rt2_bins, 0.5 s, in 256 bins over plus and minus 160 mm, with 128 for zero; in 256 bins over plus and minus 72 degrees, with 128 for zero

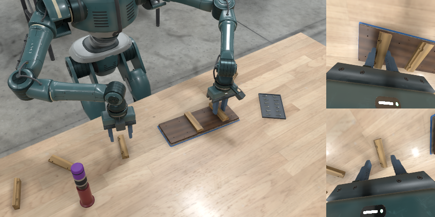R 477 -183 64, 0 0 -100, 31 95 0, 56. L 544 225 40, 1 -1 -100, -11 -99 1, 27. Base. Camera 1199 -473 949, -60 39 -70, 54 84 1

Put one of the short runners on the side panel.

0 128 128 128 128 128 128 125 128 128 121 128 128 128 255 128 128 128
